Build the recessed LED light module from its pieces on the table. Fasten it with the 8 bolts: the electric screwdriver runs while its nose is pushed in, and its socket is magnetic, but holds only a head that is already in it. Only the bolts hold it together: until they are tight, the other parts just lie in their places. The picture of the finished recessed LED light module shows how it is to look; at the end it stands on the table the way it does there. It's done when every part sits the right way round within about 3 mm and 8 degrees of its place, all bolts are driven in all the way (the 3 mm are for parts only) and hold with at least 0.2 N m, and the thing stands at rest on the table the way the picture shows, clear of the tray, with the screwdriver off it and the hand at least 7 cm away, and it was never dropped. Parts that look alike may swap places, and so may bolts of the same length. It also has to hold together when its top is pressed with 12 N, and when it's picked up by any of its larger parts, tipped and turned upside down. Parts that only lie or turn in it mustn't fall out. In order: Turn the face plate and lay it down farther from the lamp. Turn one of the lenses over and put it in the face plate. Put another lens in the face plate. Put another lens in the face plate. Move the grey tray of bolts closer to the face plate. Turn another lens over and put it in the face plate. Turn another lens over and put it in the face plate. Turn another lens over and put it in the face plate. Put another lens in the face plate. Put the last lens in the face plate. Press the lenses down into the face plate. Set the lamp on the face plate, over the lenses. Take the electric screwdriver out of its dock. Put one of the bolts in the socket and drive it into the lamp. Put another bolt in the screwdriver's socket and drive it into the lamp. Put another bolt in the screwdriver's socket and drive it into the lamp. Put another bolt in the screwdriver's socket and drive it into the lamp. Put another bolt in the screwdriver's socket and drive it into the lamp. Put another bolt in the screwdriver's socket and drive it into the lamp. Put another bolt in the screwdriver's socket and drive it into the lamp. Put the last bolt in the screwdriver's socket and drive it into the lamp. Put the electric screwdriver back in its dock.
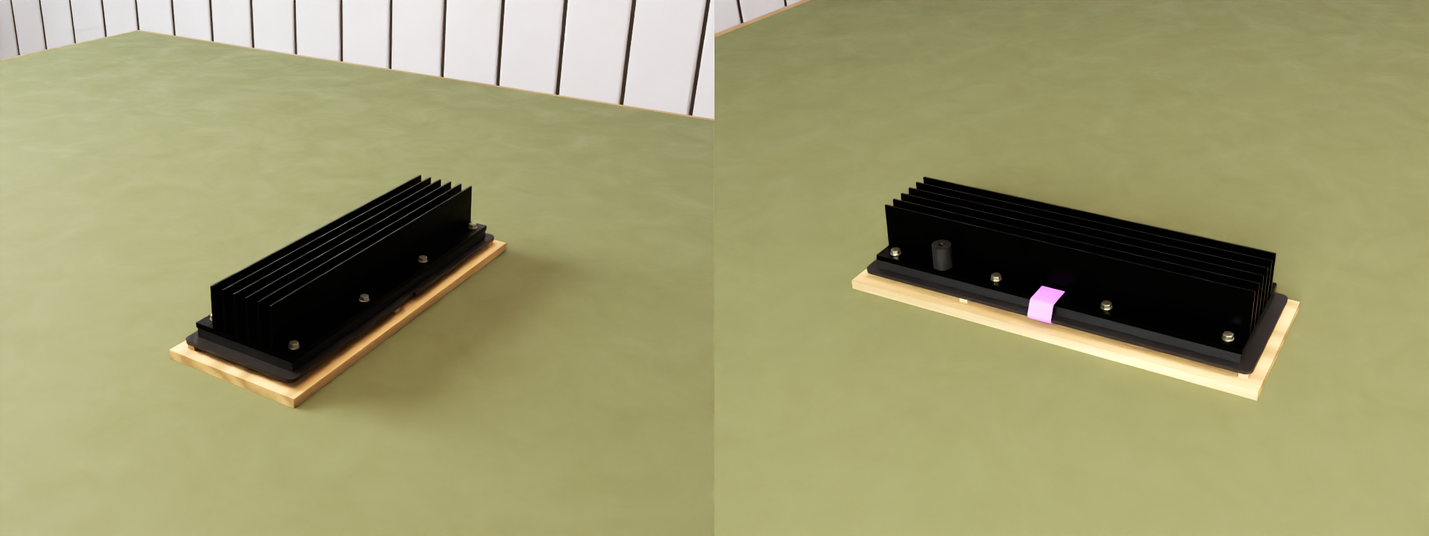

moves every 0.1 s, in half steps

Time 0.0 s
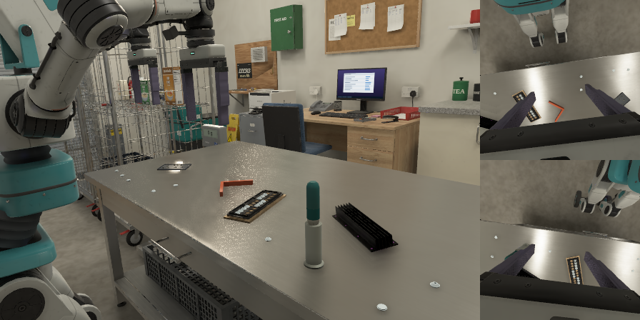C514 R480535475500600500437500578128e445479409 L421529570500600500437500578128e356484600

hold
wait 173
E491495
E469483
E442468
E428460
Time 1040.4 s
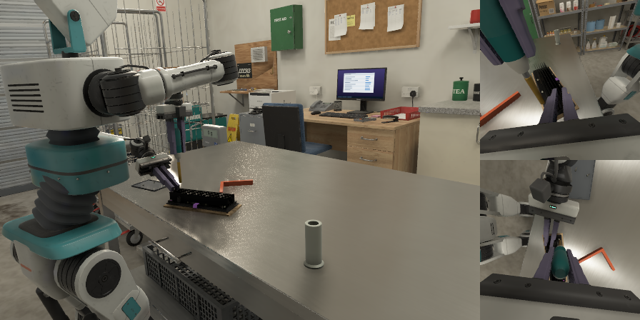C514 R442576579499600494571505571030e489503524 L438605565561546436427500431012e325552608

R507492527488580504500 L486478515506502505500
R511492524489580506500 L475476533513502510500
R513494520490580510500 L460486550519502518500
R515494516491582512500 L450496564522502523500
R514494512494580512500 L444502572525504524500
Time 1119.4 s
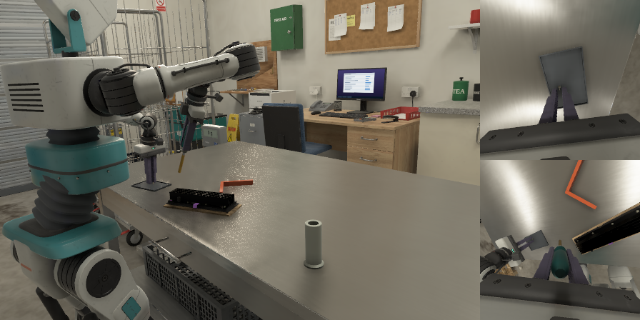C514 R447572584467591524529534411030e504500501 L399619633491599508436500423012e335527618

L500504497
hold
L500506497
L500500500
hold
L500500500
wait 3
L499500498500500500488
hold
L500500500
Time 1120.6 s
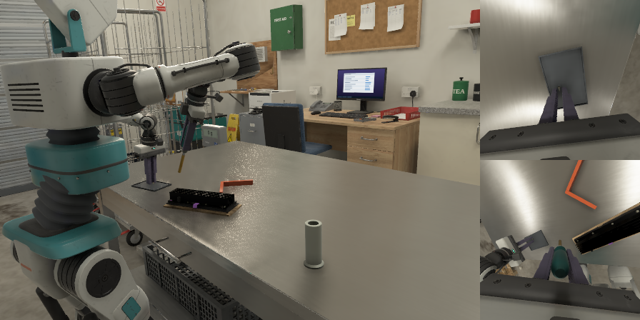C514 R447572584467591524529534411030e504500501 L399619633491599508436500423012e335527618

hold
hold
hold
hold
hold
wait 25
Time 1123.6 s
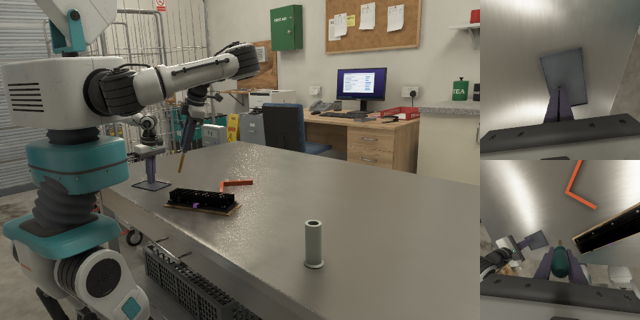C514 R447572584467591524529534411030e504500501 L399619633491599508436500423002e336527618

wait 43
L500496500
L500488500
L503476498496500495500
L507466492490500490500
L516460481483500480500
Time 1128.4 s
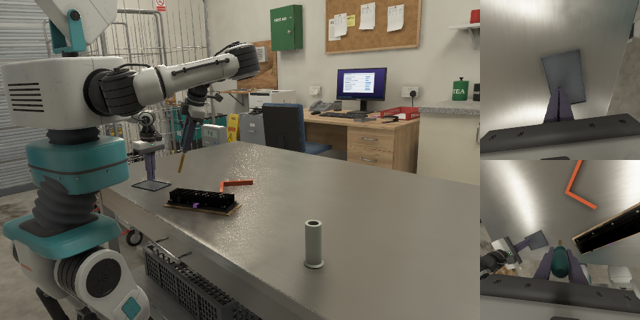C514 R447572584467591524529534411030e504500501 L400614632494600505436500423002e333525618

L526454468476498471500
L535462454471498464500
L546476438467498462500
L555492429469498461500
L558504430470496463500
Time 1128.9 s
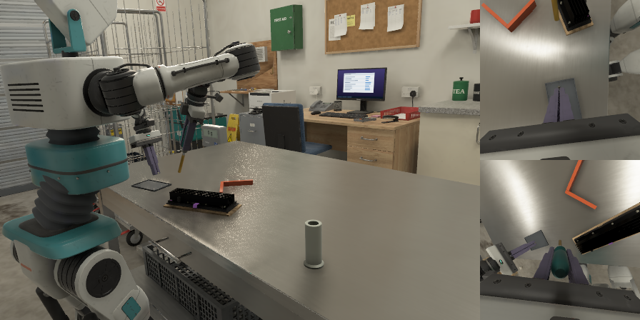C514 R447572584467591524529534411030e504500501 L411607618527594479437500422002e321528617

R497504502 L557512433471496464500
R489516508 L555516437473498463500
R481530512 L547520445475498466500
R478540514 L538522457479498471500
R478538514 L527520470483498478500
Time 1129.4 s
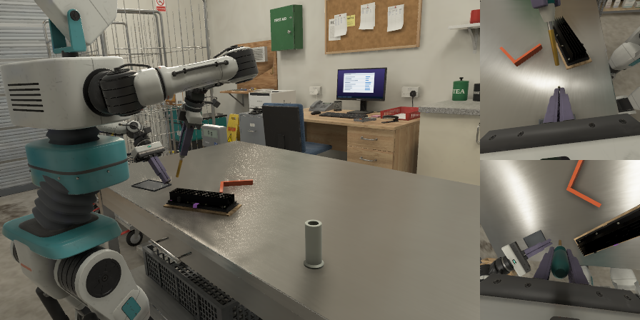C514 R444578586467591524530534411030e502503506 L425611601554573458439500421002e319540612

R486526511 L515516484489498486500
R492512506 L507508492494498492500
L503504498
hold
R500498500
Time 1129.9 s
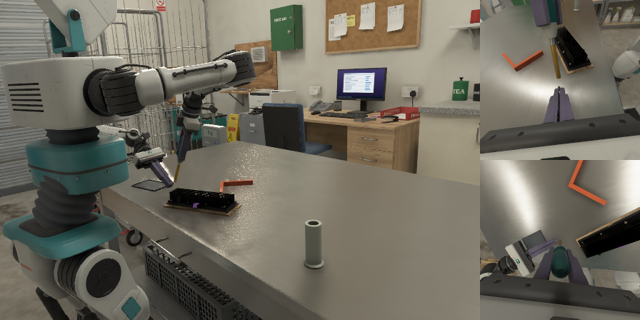C514 R441582588467591524529534411030e501504508 L427613599560566455440500420002e318544611

hold
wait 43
R495498504
R487496512
R482500516
R481510514
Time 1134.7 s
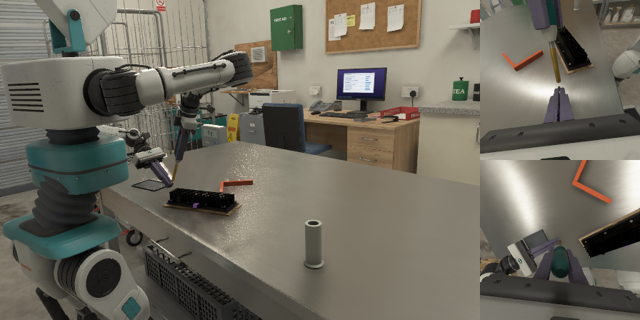C514 R438582590467591524530534411030e499504511 L427613599560567455440500420002e318544611

R487514510
R495510504 L500498500
R498504501
R498502501
hold
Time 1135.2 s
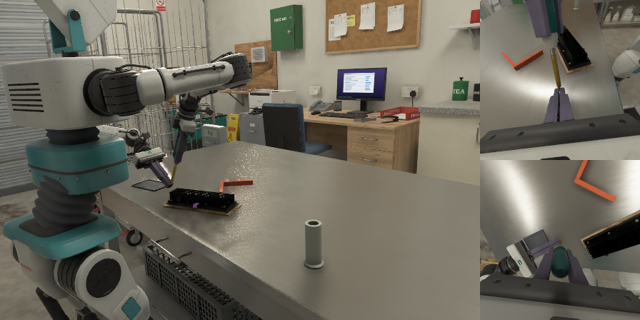C514 R437584591467591524529534411030e498506513 L427613599559567455440500420002e318544611

R497500502
R497500500
hold
R500502497
hold
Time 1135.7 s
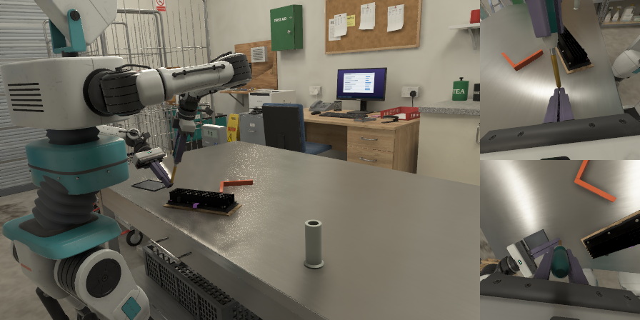C514 R437584591467591524529534411030e498505513 L427613599559567455440500420002e318544611

R500502500
hold
R498502501
hold
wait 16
R497502500502496499500
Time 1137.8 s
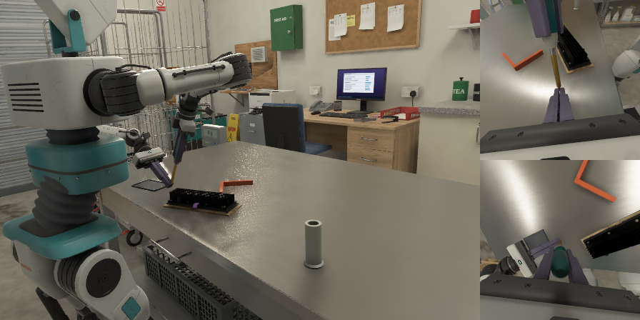C514 R437584591467591524529534411030e498506513 L427613599559567455440500420002e318544611

R497504500505486496500
R497504500508478494500
R498504501508476494500
R498504501508478494500
R498502501508478494500
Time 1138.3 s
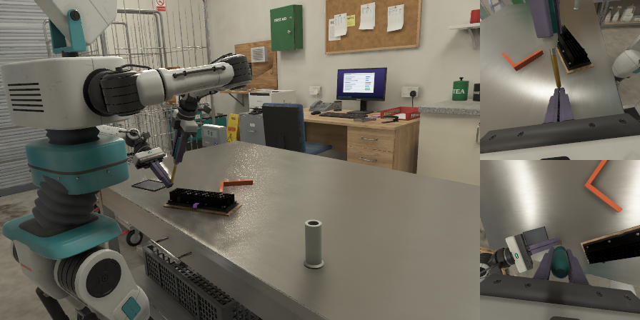C514 R437584591467591524544537418030e498506513 L427613599559567455440500420001e318544611

R500502500508476494500
R500502500508476494500
R499502498508476494500
R499502498508476494500
R499504498508476494500
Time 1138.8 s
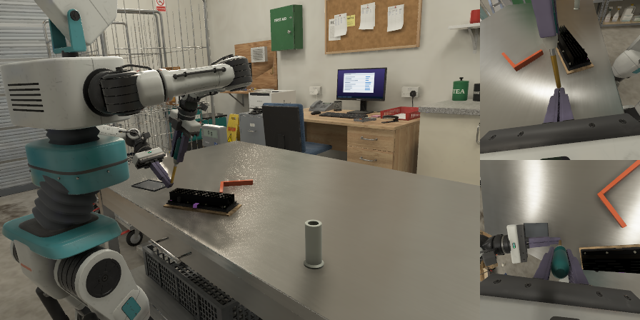C514 R437584591467591524565540435030e499507513 L427613599559567455440500420001e318544611

R499504498508476494500
R500504500508478494500
R500502500508478494500
R500502500508476494500
R500502500508476494500
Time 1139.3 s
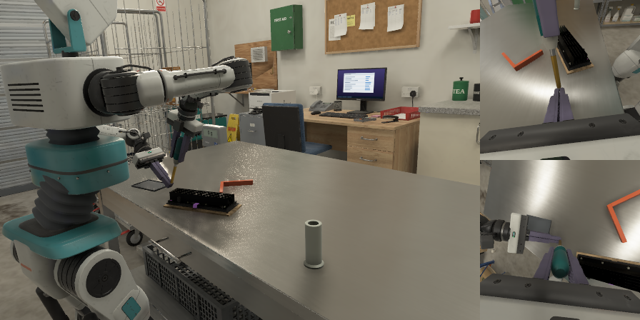C514 R437584591467591524579540455030e499509512 L427613599559567455440500420001e318544611

R500502500508476494500
R499502498508476494500
R499502498508478494500
R498502501508478494500
R500502503508476494500
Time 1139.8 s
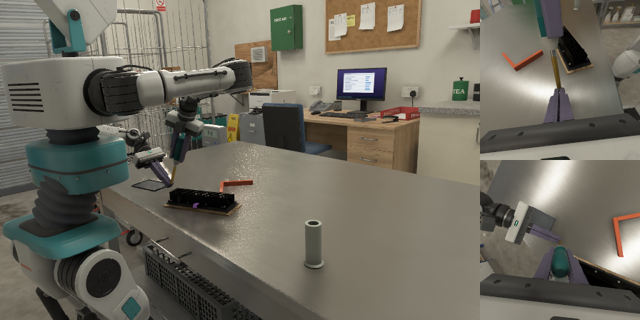C514 R437585591468591525589538477030e499510512 L427613599559567455440500420002e318544611

R501500502508476494500e498498504
R500500500508478494500
R500500500508478494500
R498502501508476494500
R498500501508478494500
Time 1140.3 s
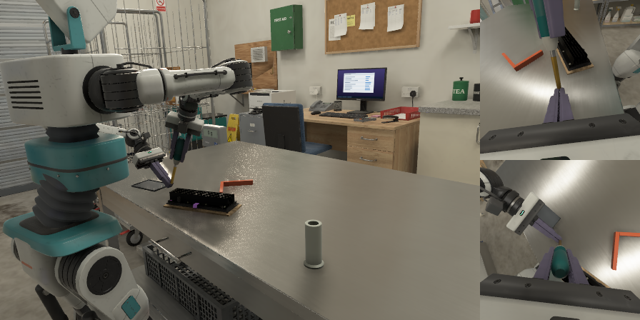C514 R437585591468592524594533500030e499510513 L427613599559567455440500420001e319543611

R499500498509478496500
R500500500509478496500
R500500500505486496500
R498500501498506501500
R497500500495516504500
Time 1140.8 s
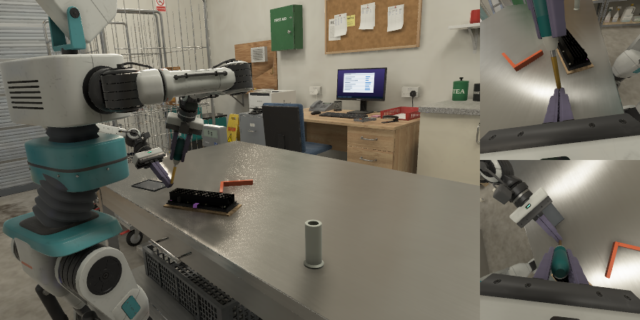C514 R437585591468591524594529515030e499510512 L427613599559567455440500420001e319543611

hold
hold
hold
R500500500
hold
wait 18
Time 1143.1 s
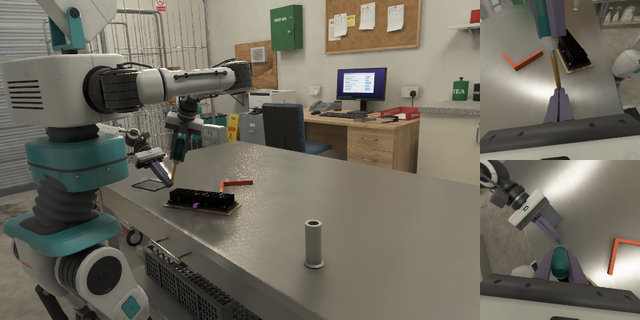C514 R437585591468591524595531509030e499510512 L427613599559567455440500420001e319543611

hold
hold
hold
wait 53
R500498500498500501500
R500496500498502501500
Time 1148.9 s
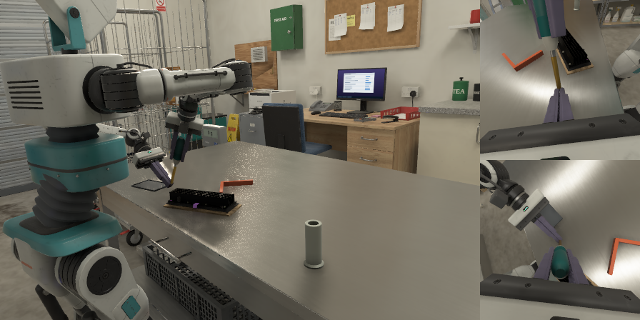C514 R437585591468592524595531508030e499510512 L427613599560567455440500420001e319543611

R500494497498504501500
R502488496500506503500
R508488494498506504500
R516488488495508504500
R519492486497508502500
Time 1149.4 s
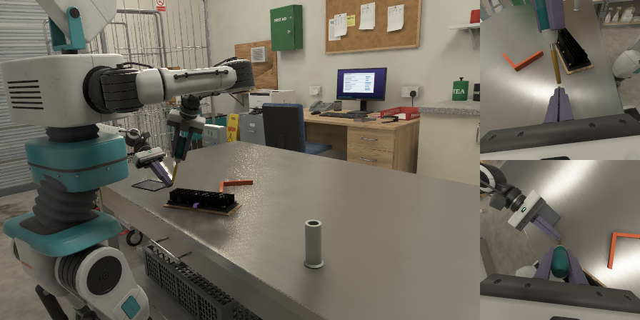C514 R439583589467591524594533502030e500509510 L427613599560566455440500420001e319543611

R516492488498506501500 L499502498
R510494493498504501500
hold
R502500499
hold
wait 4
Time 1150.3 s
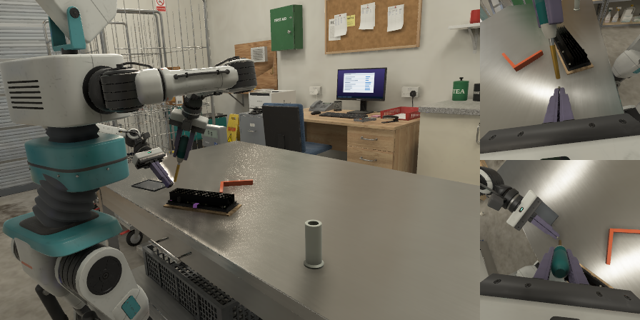C514 R442582588467591524594534499030e502509508 L427613599560567455440500420002e319543611

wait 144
R497498502
R487496510
R479498515
R480506513
R489512508
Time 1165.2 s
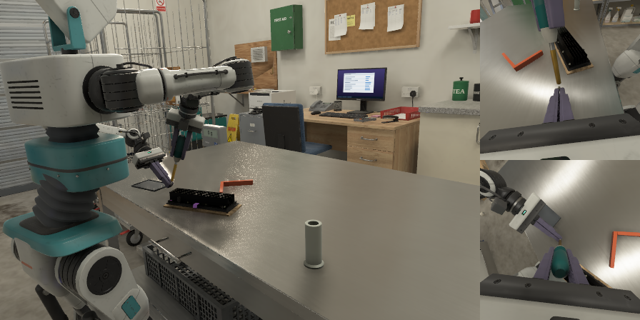C514 R438583590467591524594534499030e500509511 L427613599560567455440500420002e319543611

R497512502
R500506500
R498502501
hold
R497498502 L500498500
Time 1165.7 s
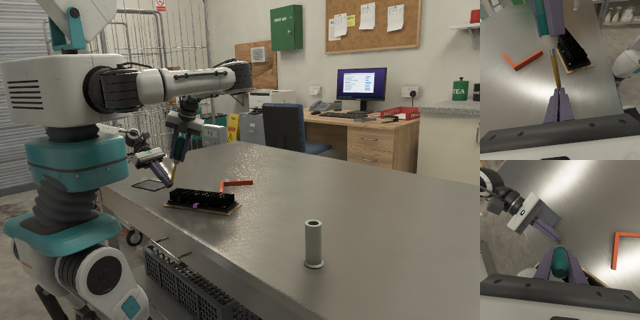C514 R437584591467591524594534499030e499510512 L427613599559567455440500420002e319543611

hold
R499498498 L500498500502500499500
hold
R500500497
hold
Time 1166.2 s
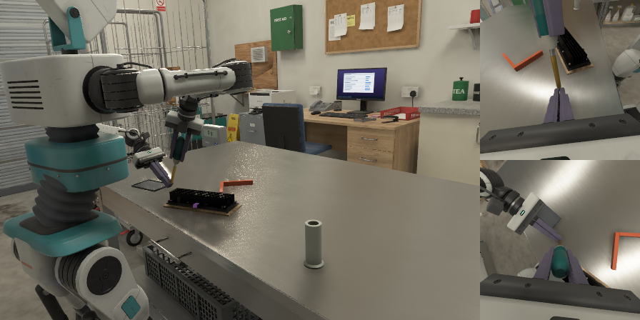C514 R437584591467591524594534499030e499510512 L427613599560567456440501420002e318543611

R500500500
hold
hold
hold
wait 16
R497500500498504501500
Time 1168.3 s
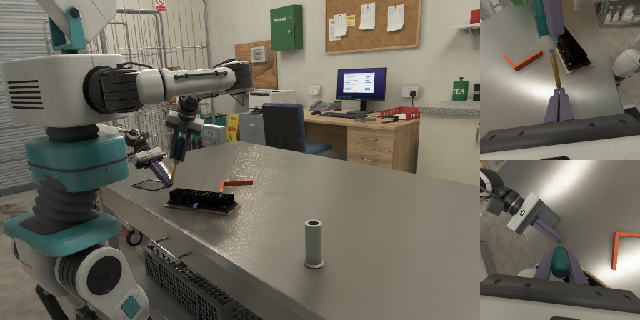C514 R437584591467591524594534499030e499510512 L427613599560567456440500420002e318543611

R497502500495512504500
R496504501494520505500
R498504501492522506500
R500502500492522506500
R500502500492524506500
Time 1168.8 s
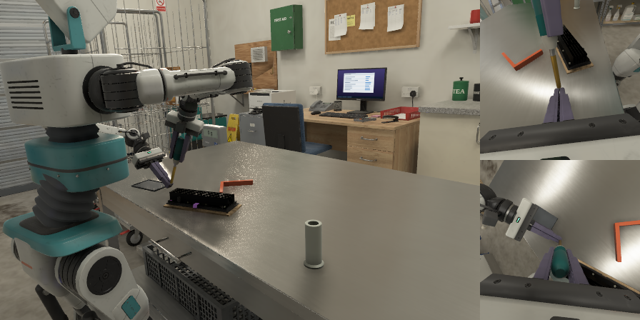C514 R437585591467591524591538480030e499510512 L427614599559567456440500420002e318543611

R499502498492524506500
R497502500492522506500
R498502501492522506500
R498502501490522507500
R499502498490522507500
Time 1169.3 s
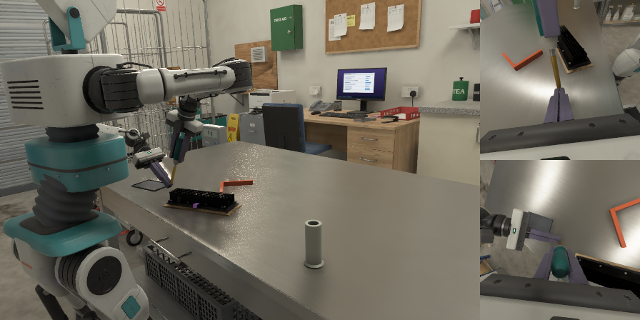C514 R437585591467591524581540458030e499510512 L427613599559567456440500420001e318543611

R499504498492522506500
R497504500492522506500
R497502500492524506500
R497502500492524506500e496490505
R497500500490522507500
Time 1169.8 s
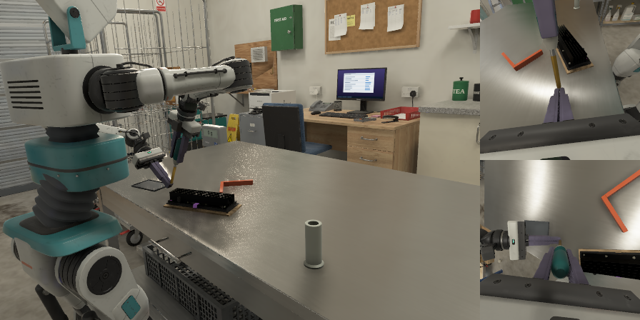C514 R437585591467591525567541438030e499508512 L427613599559567456440500420001e319543611

R497502500490522507500
R499504498492522506500
R499504498492522506500
R500502500490522507500
R500502500490522507500
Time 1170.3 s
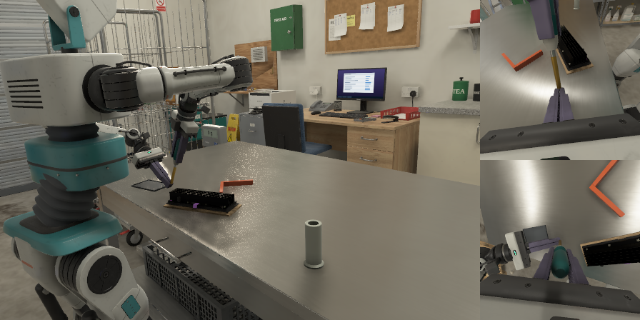C514 R437585591467591525551539423030e499508512 L427613599559567456440500420001e319543610

R498500501489522506500
R498500501491522504500
R497500500492522506500
R499502498492522506500
R499500498490522507500
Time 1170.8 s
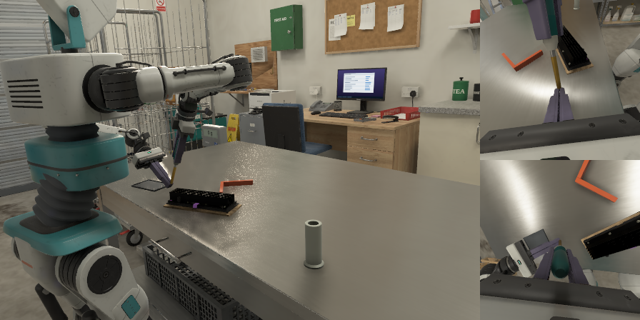C514 R437585591467591525528535411030e499507513 L427613599560567456440500420001e319543610

R500500500490522507500
R500500500489522506500
R500500500492516503500
R499500498500498500500
R499500498505486496500
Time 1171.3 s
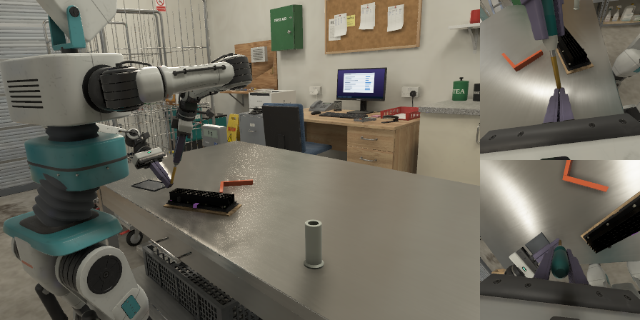C514 R437585591467591525514531406030e499507513 L427613599560567456440500420002e319543610

R499500498502488496500
hold
hold
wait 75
L500500500500500500515
L500500500500500500510
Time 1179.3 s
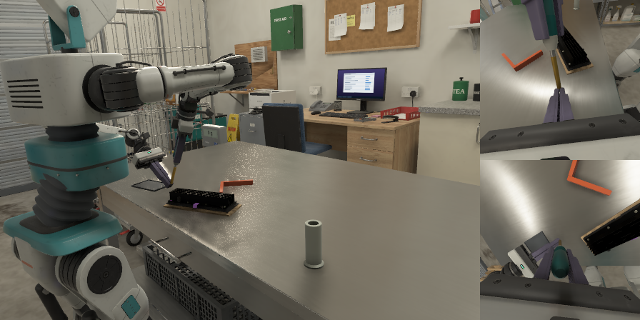C514 R437585591467591524519532407030e498507513 L427613599559567455440500420002e319543610

hold
hold
L500500500
hold
L500500500
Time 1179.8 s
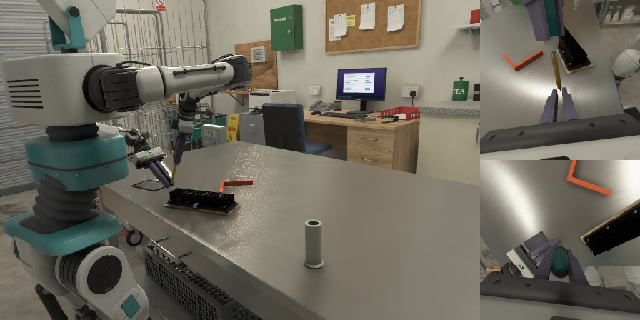C514 R437585591468592524520531407030e498507513 L427613599560567455440500420012e319543610

L495502504
L488502507
R501496502500494500500 L486502508
R502494503499486498500 L489502508
R504490502498472497500 L494504505
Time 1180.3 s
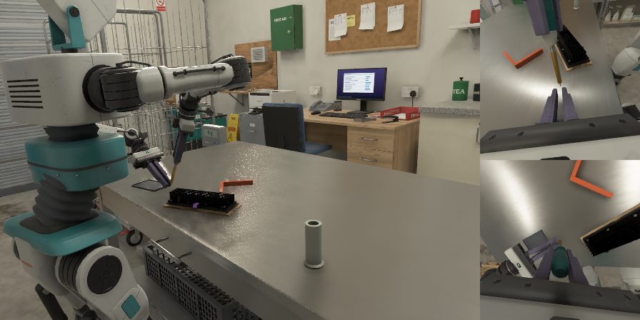C514 R437584591467592521525530408030e498507514 L425613601560567456440501420012e317542610

R504484502498456494500
R504480499497442490500 L499500498
R502480496498432487500
R498480491499428488500
R496484485500426487500 L500500500
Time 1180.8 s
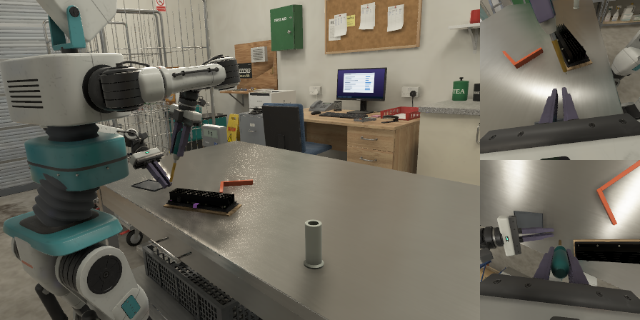C514 R438579590470595498578523441030e491507523 L424614601560567456440500420012e317542610

R495486479503426488500
R493488473505428486500
R493490468506428488500
R494490462507428490500
R495490459508430491500
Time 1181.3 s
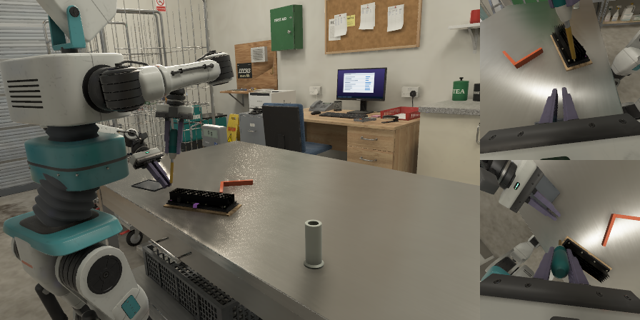C514 R436577581488599488599513507030e486503527 L424614601560567456440500420012e317542610

R495490454507430492500
R496492451508428494500e511482484
R497496452511428494500
R499494451510430497500
R501492452510434500500
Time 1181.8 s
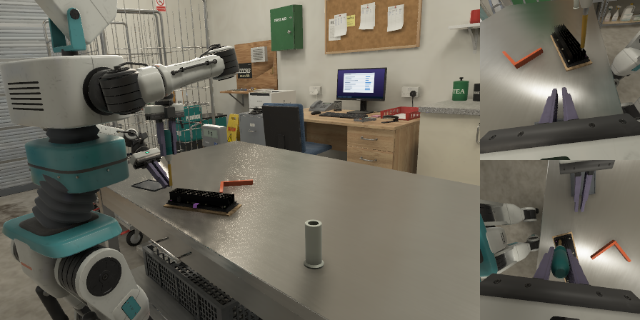C514 R435575569499600494576504565030e490500522 L424614601560567455440500420012e317543610

R503494458507444500500
R505496466506454501500
R505496476504468502500
R501498484503480500500
R500498493502490499500
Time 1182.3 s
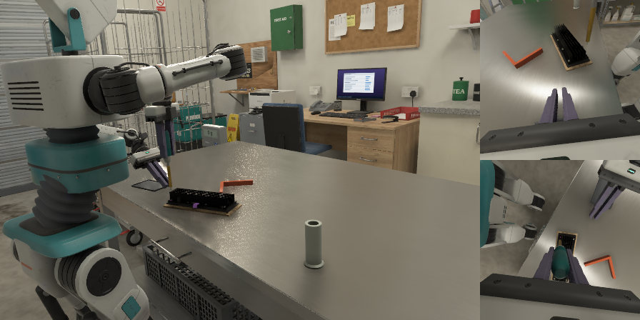C514 R436574560500600500544500590030e496500516 L424614601560567456440500420012e317543610

R500498497
hold
hold
hold
hold
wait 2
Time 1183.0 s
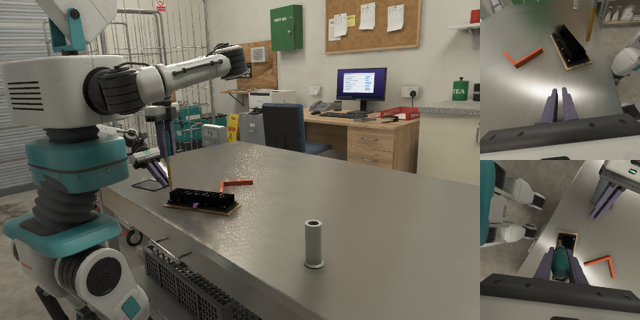C514 R436574560500600500544499590030e496500515 L424614601560567456440500420012e317543610

hold
hold
hold
hold
hold
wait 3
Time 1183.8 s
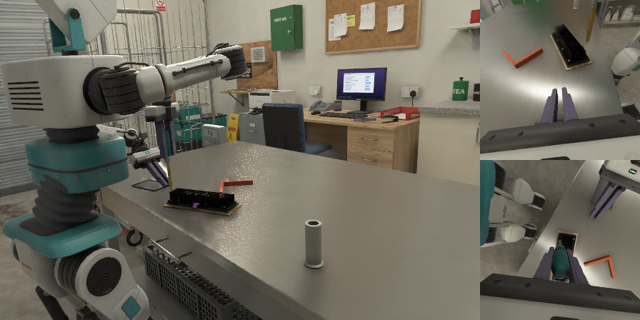C514 R436574560500600500544499590030e496500515 L424614601560567456440500420012e317543610

hold
L502496499
L504488495499504498500
L509476488498508497500
L520462480496510495500
L529454466494516495500
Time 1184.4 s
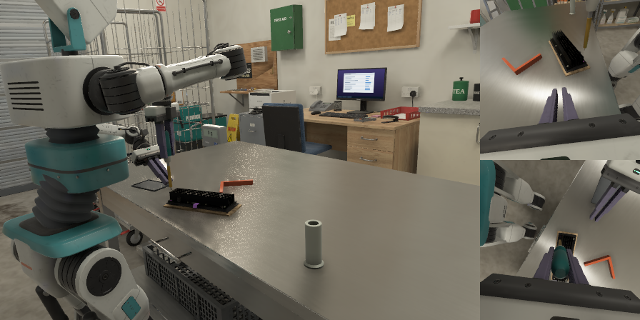C514 R436574560500600500544499590030e496500515 L426610599559565452437501422012e318543611

L540454450494520495500
L551462442492520493500
L556474434492520493500
L558484430492520493500e569512499
L558490430494520495500
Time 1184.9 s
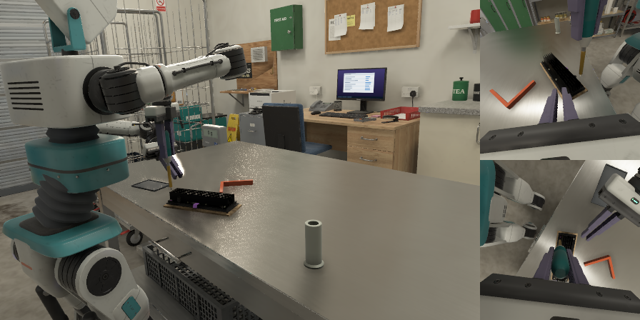C514 R436574560500600500544499590030e496499515 L440600582551558436422500437012e333545612

L558496430494520495500
L559500431494518495500
L557502435494518495500
L552504439492518496500
L545506444492516496500
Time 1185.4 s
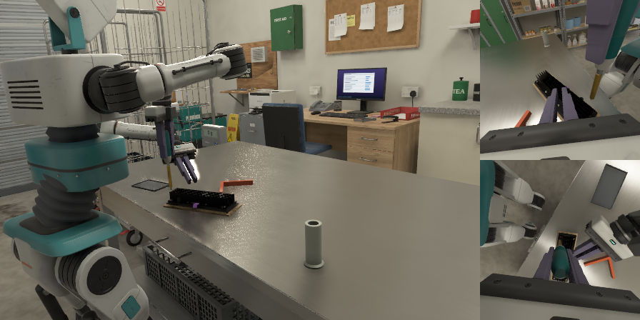C514 R436574560500600500544499590030e496499515 L456600564540551424412500453012e356550607

L537506455495512496500
L526504468496510498500
L516504481498506497500
L509504488499504498500
hold
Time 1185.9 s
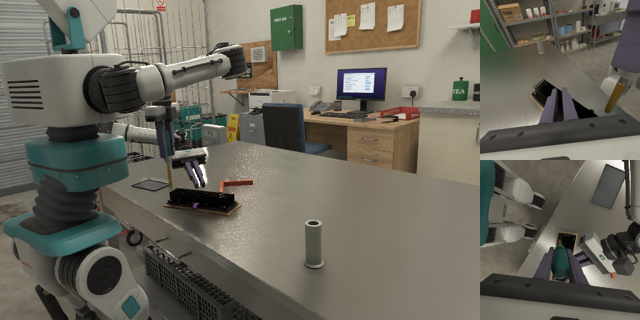C514 R436574560500600500544499590030e496499515 L462601556535546419408500461012e367553601

hold
hold
hold
hold
hold
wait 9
